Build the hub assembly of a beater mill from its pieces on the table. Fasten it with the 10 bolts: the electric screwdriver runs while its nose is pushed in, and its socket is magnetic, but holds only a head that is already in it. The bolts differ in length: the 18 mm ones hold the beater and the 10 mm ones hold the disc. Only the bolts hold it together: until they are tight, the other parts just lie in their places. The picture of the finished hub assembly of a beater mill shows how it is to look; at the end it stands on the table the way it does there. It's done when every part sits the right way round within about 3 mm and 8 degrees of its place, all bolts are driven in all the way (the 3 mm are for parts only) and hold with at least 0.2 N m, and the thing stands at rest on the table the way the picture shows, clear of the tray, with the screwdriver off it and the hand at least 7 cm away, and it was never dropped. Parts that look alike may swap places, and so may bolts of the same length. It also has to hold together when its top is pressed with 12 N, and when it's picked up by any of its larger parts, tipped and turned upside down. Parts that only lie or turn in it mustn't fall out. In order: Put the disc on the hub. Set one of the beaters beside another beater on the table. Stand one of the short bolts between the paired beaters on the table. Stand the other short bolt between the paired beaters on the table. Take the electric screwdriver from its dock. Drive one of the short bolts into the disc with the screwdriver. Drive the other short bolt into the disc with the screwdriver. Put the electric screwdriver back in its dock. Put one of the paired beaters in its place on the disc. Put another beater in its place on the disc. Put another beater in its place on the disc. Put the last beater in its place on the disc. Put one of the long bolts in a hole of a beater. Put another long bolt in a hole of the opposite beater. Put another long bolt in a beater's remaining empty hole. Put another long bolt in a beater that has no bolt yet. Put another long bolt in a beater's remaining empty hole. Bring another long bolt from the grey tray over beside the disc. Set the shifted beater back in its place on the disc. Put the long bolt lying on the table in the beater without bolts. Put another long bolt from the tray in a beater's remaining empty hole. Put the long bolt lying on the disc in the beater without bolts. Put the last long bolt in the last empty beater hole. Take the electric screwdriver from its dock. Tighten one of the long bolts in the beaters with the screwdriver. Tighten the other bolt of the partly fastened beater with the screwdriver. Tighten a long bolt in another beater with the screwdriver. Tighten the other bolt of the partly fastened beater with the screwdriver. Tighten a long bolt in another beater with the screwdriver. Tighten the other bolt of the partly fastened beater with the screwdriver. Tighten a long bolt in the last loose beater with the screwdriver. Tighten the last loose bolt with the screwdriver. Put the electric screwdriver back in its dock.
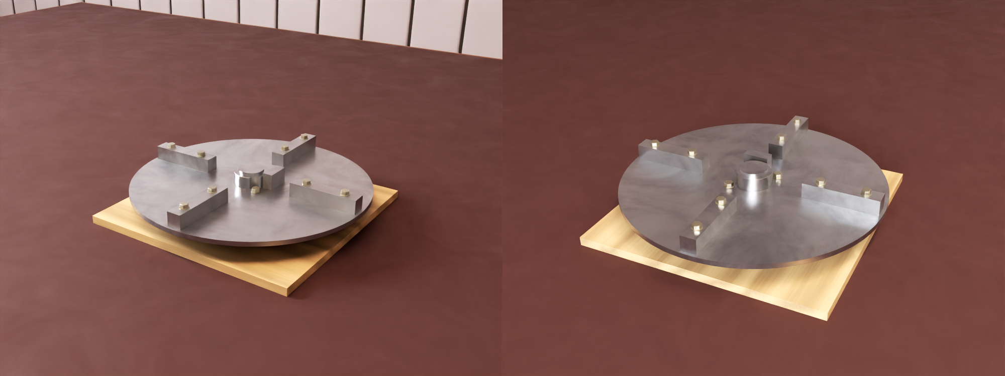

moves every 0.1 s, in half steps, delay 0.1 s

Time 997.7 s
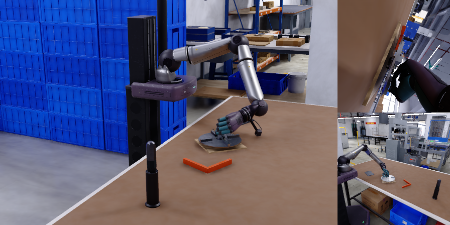C517 R544666704409536518479496402000t518540606i519551607m507544571r490541563l479539556e579583782

hold
hold
hold
hold
hold
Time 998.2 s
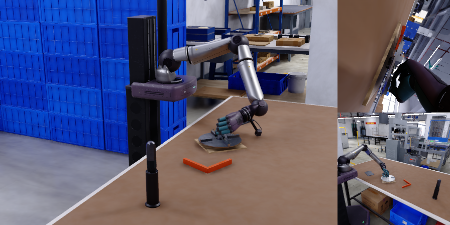C517 R544666704409536518479496402000t517540606i519551608m507544571r490541563l479539556e579583782

hold
hold
hold
hold
hold
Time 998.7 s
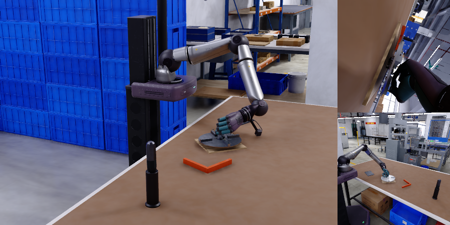C517 R544666704409536518479496402000t517540606i519551608m507544571r490541563l479539556e579583782

hold
hold
hold
hold
hold
hold
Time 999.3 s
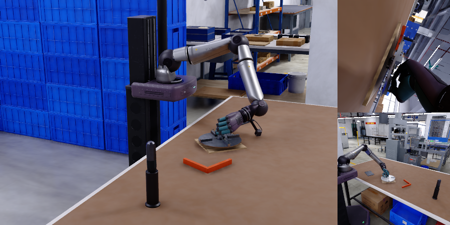C517 R544666704409536518479496402000t517540606i519551607m507544571r490541563l479539556e579583782

hold
hold
hold
hold
hold
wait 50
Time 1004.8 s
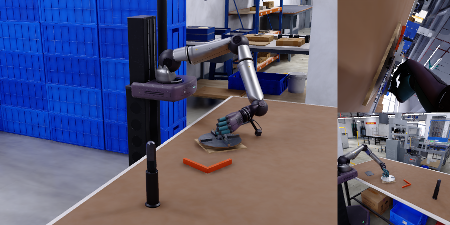C517 R544666704409536518479496402000t517540606i519551607m507544571r490541563l479539556e579583782

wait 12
R498496501
R500490500
R501480502
R504470502
R507464503
R508460502
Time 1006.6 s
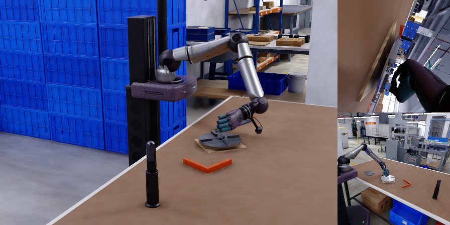C517 R545663705409536518479497402000t517540606i519551607m507544571r490541563l479539556e579581783

R506464501
R503472501
R501484502
R498492501
hold
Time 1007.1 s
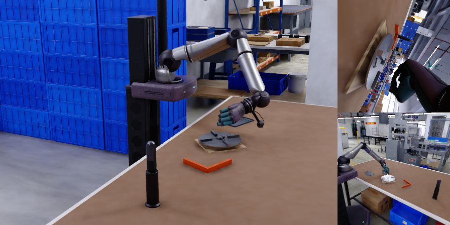C517 R546656705409536518479497402000t517540606i519551607m507544571r490541563l479539556e578576785

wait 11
R500498500t501504498i501497498
R501492502499502498500t502511493i502490493m500500499r500500499
R503484501496504493500t502513492i502488492m500500497r500501497l500501498
R507476500488506486500t504520486i504483486
R510474501484510480500i504483486m500500497r500501497l500500498
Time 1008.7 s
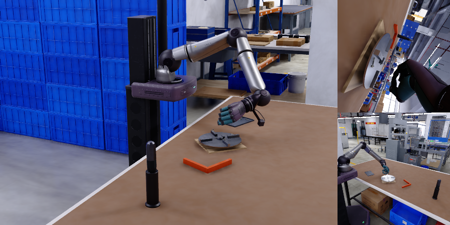C517 R547655705410539519477495403000t518541606i520550607m507544569r490541561l479540555e578575785

R514478503481514475500t504521485i504482485m500500497r500501497l500500498
R514484503478516471500
R514490503477518470500t503515490i503488491m500500501r500499501l500500501
R514492503476520468500t501504497i500498497m499500505r500498504l500499504
R514496503476520468500t500497500i499505500m499500504r500499507l500499503
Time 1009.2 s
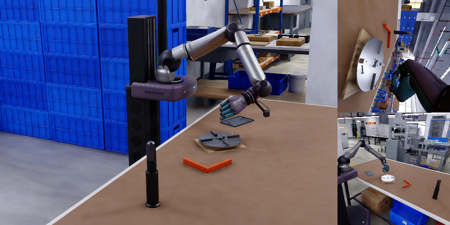C517 R551652706422559521465486407000t517542606i519550608m507544567r490541559l479540554e575569787

R514496503476520468500t500496500i499506500r500499506
R512500504477520470500i499505501m500500502r500500504l500500502
R512502504478522471500m500500502
R511506502478522471500m500500502
R513506501478524471500t500499500m500500502l500500502
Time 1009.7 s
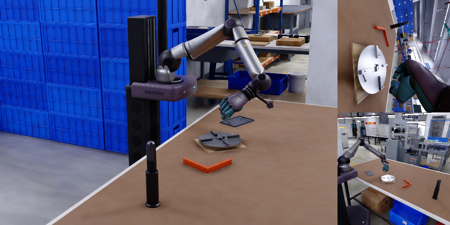C517 R555653706442579519447481418000t517538606i519556608m506544571r490540566l479539558e573564789

R514508503477524470500m500500502
R512508504477524470500m500500502
R511510505478524471500
R509510503478524471500
R511512502479526473500
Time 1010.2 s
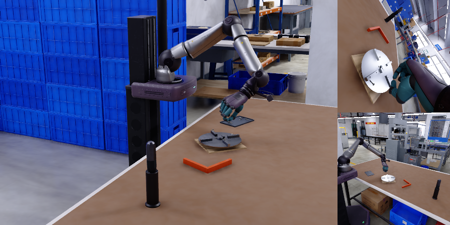C517 R559655707464593513428482433000t517537606i518557608m506543574r490540566l479539559e572562790

R513514501479526473500
R512518504479526473500
R512518504479526473500
R512520504479526473500
R512522504479526473500
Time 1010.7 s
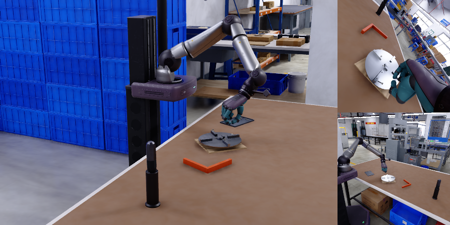C517 R563659707486599502413489451000t517537606i518557608m506543574r490540566l479539559e572561792

R511526505482526476500
R508526504486522478500
R504526502490516485500
R503524501493510490500
R501520502
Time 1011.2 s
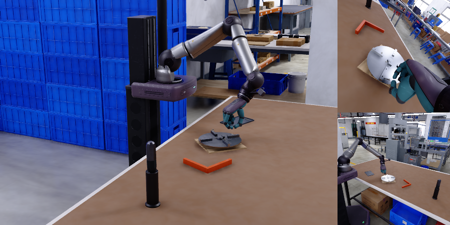C517 R566665707502600491406498467000t517537606i518557608m506543574r490540566l479539559e573562793

R500514500
hold
hold
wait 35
R499500498500498500500
R497502495500492500500
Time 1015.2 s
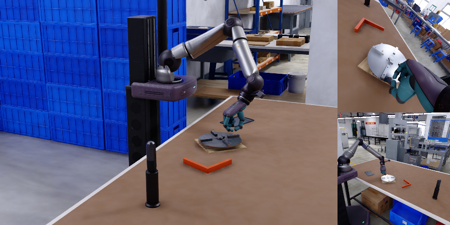C517 R566668707503599490405499468000t517537606i518557608m506543574r490540566l479539559e574564793

R494506492500482500500
R492508488500472500500
R492508488499468498500
R491510489499468498500
R492510491500476500500
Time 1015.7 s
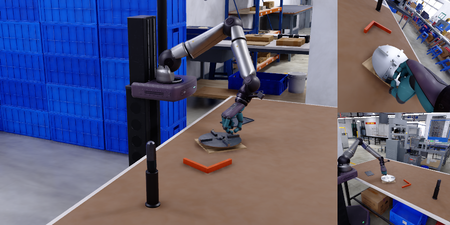C517 R565669705505599490412499453000t517537606i518557608m506543574r490540566l479539559e573563793

R494510494500486500500
R496508498500494500500
R497508499
hold
hold
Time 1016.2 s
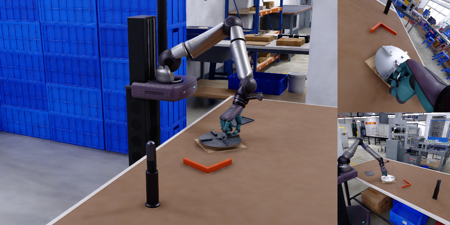C517 R564671705505599491416499445000t517537606i518557608m506543574r490540566l479539559e573563793

hold
Ri500501500
hold
Rt501499500
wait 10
Rt499502500i500498500
R498498501t499504500i500495500
hold
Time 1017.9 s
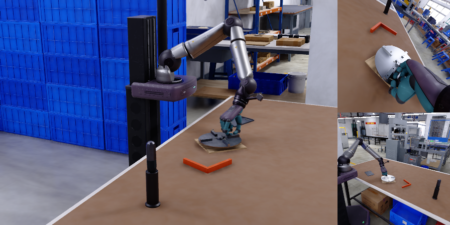C517 R564672704505599491416499445000t518537606i519557608m506544574r490540566l479539559e573563793

Rt500504500i500495500
Rt500503500
R499498498t500500499i500499499m500500499r500500499
R499496498t501500499m500500498r500500498l500500499
R499492498m500500498l500500498
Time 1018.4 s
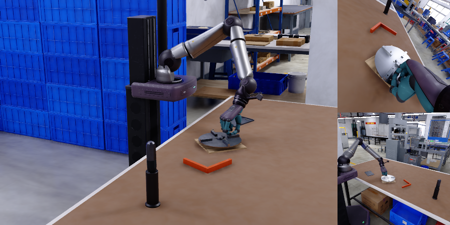C517 R565671705505599491416499445000t517540606i519553608m506543573r490540565l479539559e573563793

R497488499t500501499i500498499m500500498r500500498
R498484501
R497480499m500500499
R497476499l500500499
R496474501
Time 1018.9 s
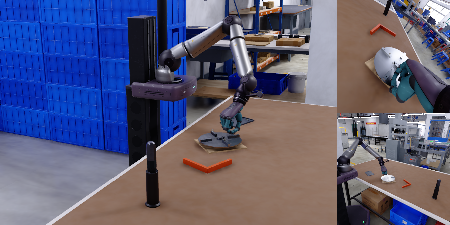C517 R565668704505599491416499445000t517540606i519553608m506544571r490540563l479539557e572561794

R498478501
hold
hold
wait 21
Rt500501500
hold
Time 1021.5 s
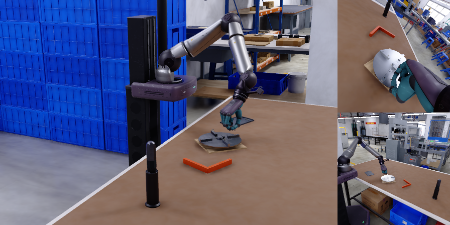C517 R565665705505599491416499445000t517540606i519553608m506544571r490540563l479539557e571559795

hold
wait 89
R497498499
R497492499503498501500
R494484499504498502500
R493474497508496509500
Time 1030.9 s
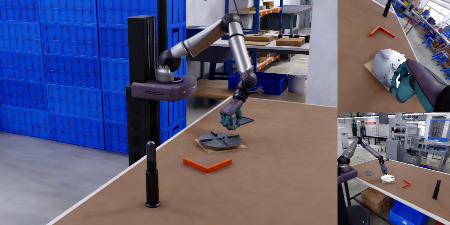C517 R564665705505599491417499445000t517540606i519553608m506544571r490540563l479539557e571558794

R491468497513492515500e488484486
R491468497518488524500
R488474496521486527500
R488480496523484530500
R486482497524484529500
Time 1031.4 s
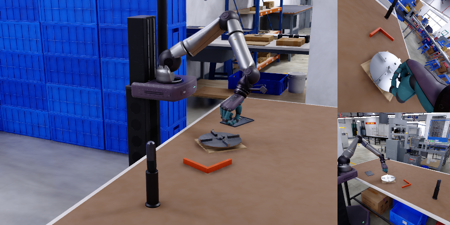C517 R562659704493600501421495439000t517540606i519553608m506544571r490540563l479539557e569556792

R486484497524484529500
R486484497524484529500
R486486497524482529500
R486488497524482529500
R484490498523482530500
